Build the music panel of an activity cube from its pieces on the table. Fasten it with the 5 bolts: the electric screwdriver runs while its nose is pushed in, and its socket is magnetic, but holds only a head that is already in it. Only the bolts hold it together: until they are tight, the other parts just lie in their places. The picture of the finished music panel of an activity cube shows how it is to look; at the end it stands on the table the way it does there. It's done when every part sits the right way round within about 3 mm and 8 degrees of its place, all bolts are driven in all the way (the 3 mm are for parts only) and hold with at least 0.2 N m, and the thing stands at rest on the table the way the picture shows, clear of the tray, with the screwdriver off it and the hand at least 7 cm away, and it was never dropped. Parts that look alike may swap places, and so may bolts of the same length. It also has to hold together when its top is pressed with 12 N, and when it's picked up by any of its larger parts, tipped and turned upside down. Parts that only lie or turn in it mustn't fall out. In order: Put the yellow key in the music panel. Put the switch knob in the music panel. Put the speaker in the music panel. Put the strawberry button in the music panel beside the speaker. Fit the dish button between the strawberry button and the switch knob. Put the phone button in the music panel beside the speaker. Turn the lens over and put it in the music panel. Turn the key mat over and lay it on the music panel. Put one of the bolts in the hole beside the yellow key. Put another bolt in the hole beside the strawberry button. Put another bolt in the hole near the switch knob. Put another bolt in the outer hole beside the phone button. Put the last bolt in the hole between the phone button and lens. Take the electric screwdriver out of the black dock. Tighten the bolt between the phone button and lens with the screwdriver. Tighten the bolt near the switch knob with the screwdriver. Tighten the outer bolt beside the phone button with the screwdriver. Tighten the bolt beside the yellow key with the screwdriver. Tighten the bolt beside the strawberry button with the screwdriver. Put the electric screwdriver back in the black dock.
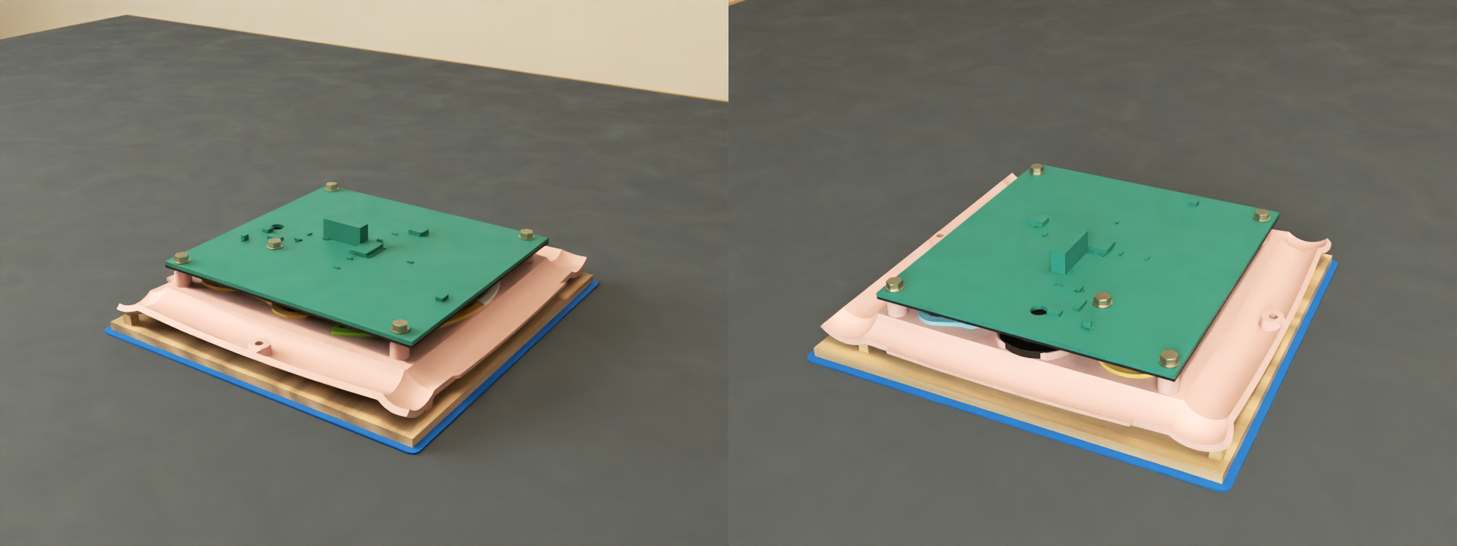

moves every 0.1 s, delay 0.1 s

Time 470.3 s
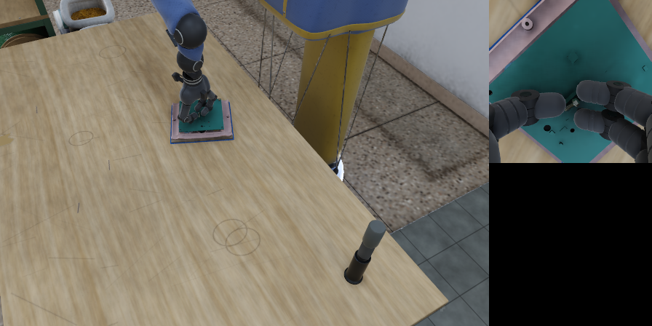C548 R460719502499598521563485576009t500483658i515515660m485515660e408576558

hold
Rt500501500
Rt500501500
R501498500
R501496500
R501494500
R500492500
R500493500
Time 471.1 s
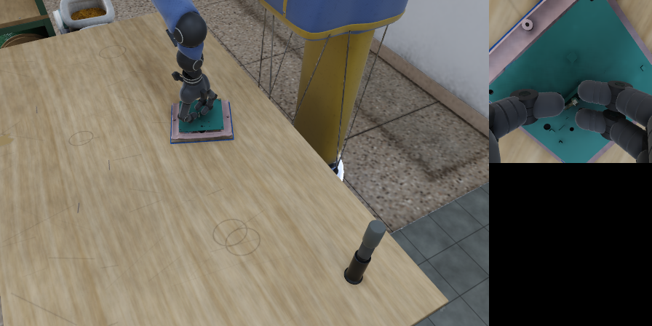C548 R460718503499598521563485576011t500483659i515516660m485516660e408576559

hold
R501498499
hold
hold
hold
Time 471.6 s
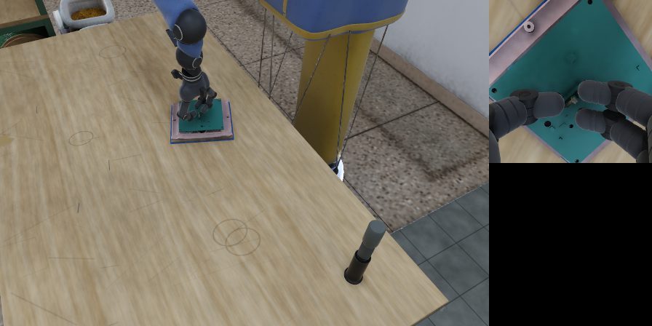C548 R460716502499598521563485576011t500483659i515516660m485516660e408574559

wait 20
R501495501500501499500
R501489502499503497500
R500489502496509493500
R500494502492515487500
R499497504490519485500e465518562
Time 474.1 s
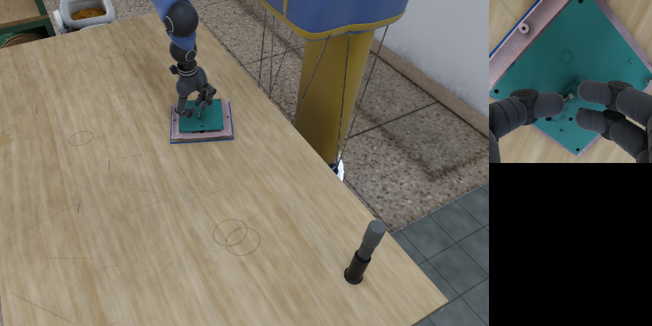C548 R460713503508598516569483570011t500483659i515516660m485516660e403575566

R498498504489520485500
R500497503487519485500e470528573
R501498504486519486500
R501498504486520487500
R502499504484521487500
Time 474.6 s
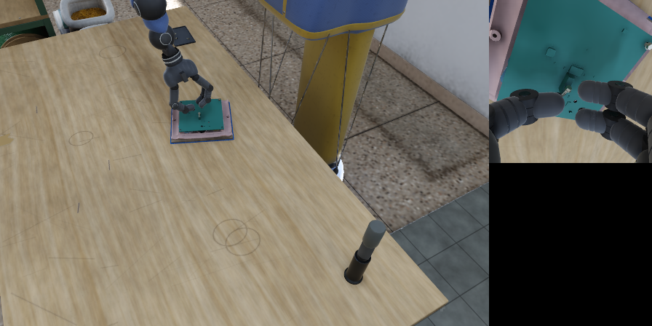C548 R460712504534593486585476546011t500483659i515516660m485516660e387587602

R502500505482521488500t500501500i500499500m500499500
R502499505481521489500e498548584
R502500504479523490500
R502500503479523492500
R502500504480521494500e517548567
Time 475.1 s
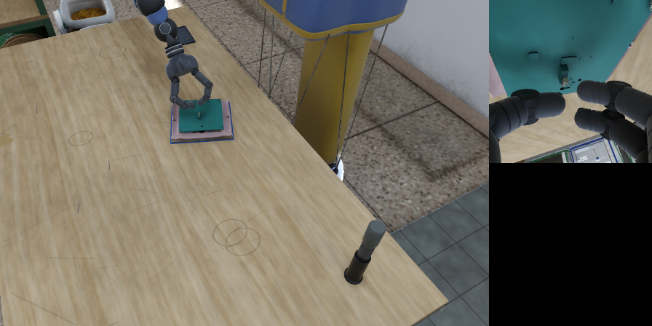C548 R460711505537576447593470522009t500483659i515515660m485515660e384612644

R503500504481519495500e519543556
R503501503482518497500
R503502502483517498500
R503502502484515499500
R503503502485514500500
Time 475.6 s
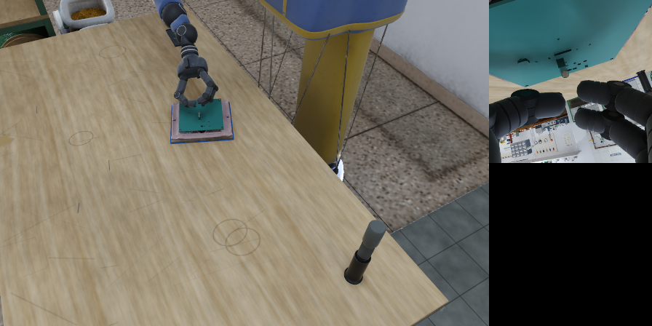C548 R461711506516548414594466498009t500484659i515515660m485515660e394637671

R503505502488512500500e525542518
R503510500493507501500
R502511497497503501500
hold
hold
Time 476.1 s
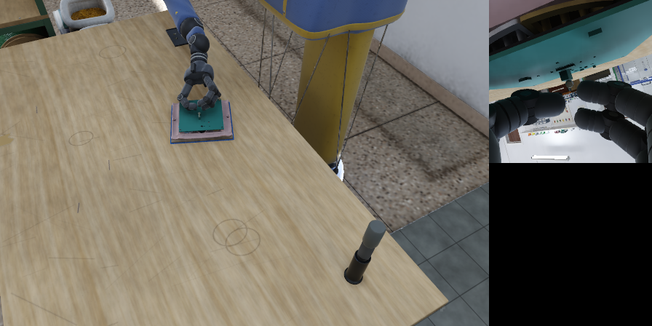C548 R461715505503536407593465490009t500484659i515515660m485515660e404654678

R502499500
hold
hold
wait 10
R501501497
R501503494
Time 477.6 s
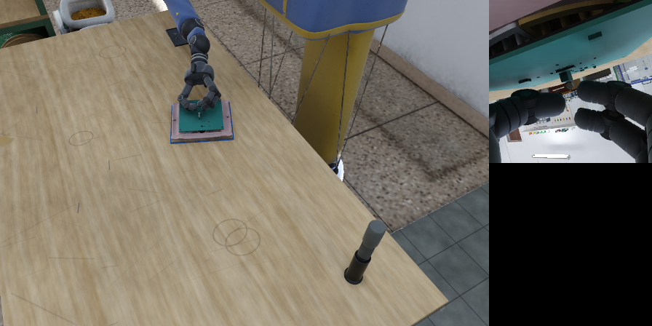C548 R461715505503536407593465490009t500484659i515515660m485515660e404655678

R502503494
R502502495
R501501496
R501501496
hold
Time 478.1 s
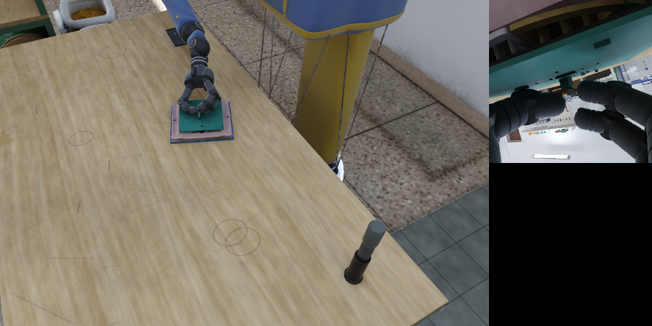C548 R461716503503536407593465490009t500484659i515515660m485515660e404657675

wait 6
R502499499
hold
hold
R501499499
hold
hold
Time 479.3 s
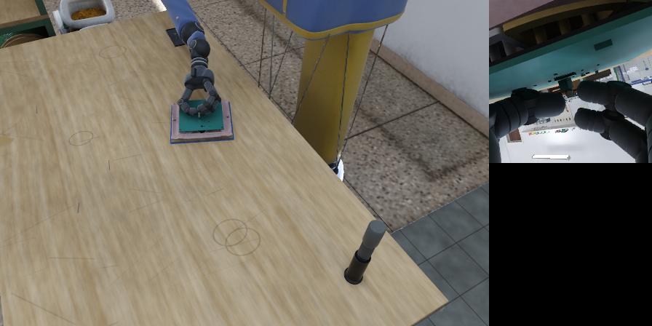C548 R461717502503536407593465490009t500484659i515515660m485515660e404657674

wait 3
Rt500502500i500498500m500498500
Rt500505500i500495500m500495500
hold
Rt500504500i500495500m500495500
Rt500504500i500495500m500495500
Rt500499500i500499500m500499500
Rt500500499i500499499m500500499
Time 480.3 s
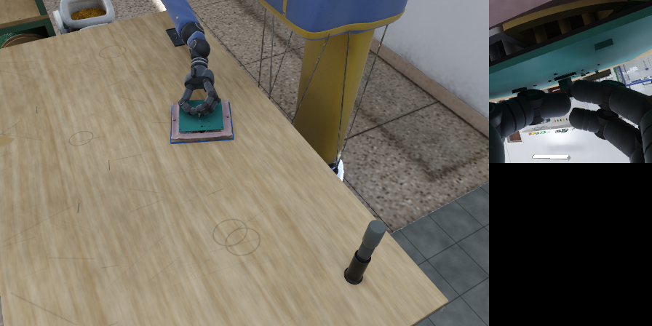C548 R461717502503536407593465490000t500489659i515510660m485510660e404657674

hold
Rt500502499i500498499m500499500
hold
hold
hold
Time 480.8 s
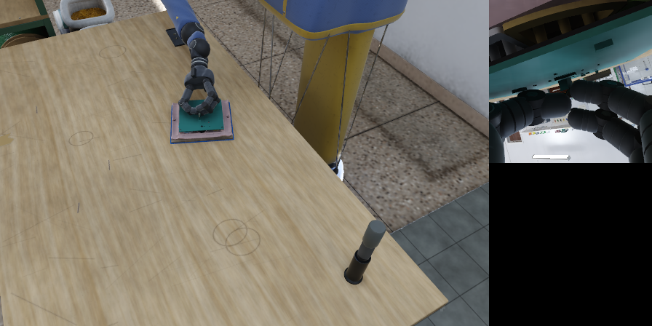C548 R461717502503536407593465490000t500489658i515509660m485508660e404657674

hold
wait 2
R502498500i500499500
R502497500499500499500t500501500
R502495500
R502494500
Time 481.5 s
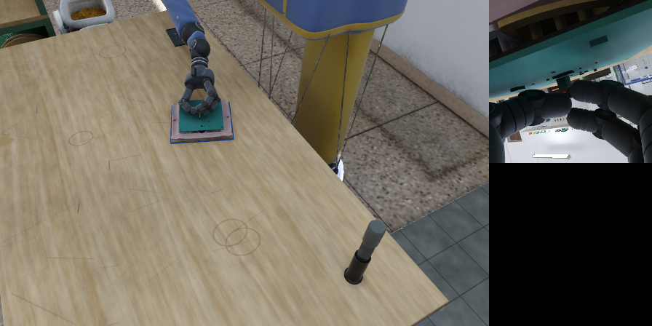C548 R461716502503535406593464490000t500489658i515509660m485508660e404657674

R502493499
R501494499
R501496499
hold
hold
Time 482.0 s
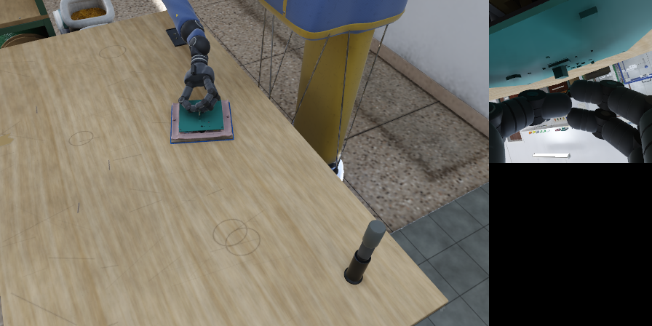C548 R461714502503535406593464490000t500490659i515509660m485508660e404656675

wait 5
R501499499501499500500
R501498499503498501500e493488497
R500498498504497501500
R499498497504495500500
R499498497505494500500
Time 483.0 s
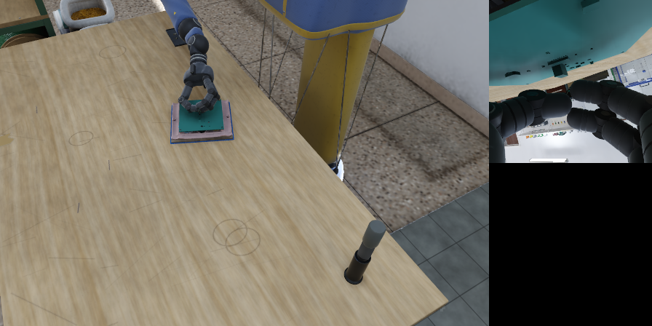C548 R461714501506538408593465491000t500490659i515509660m485508660e402653673

R498497497506493501500
R498497497507492501500
R499497497507492501500
R499498498507492502500
R499498498508492502500e486472484
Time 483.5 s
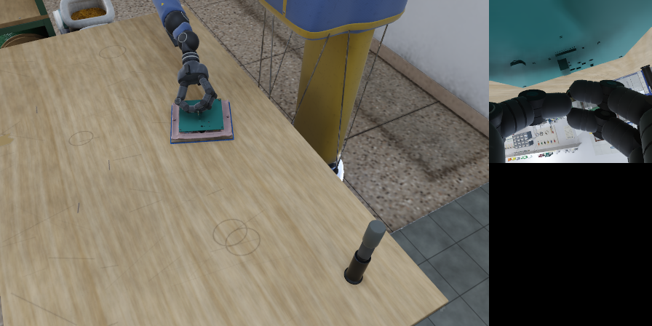C548 R461713500516547413594466499000t500490659i515509660m485508660e395642667

R499497498507492501500
R499497497507492502500
R499498498508492503500
R499498497508492502500
R498498497507492502500
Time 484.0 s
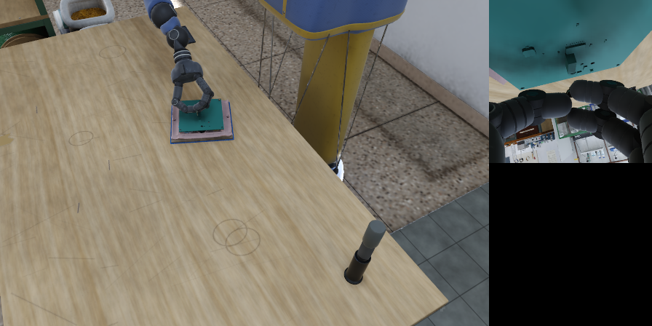C548 R460713500527559424595470510000t500490659i515509660m485508660e389629658

R499498497507491503500e492475478
R500498497507491503500
R499497496507492504500
R499498497507492504500
R499498497507491504500
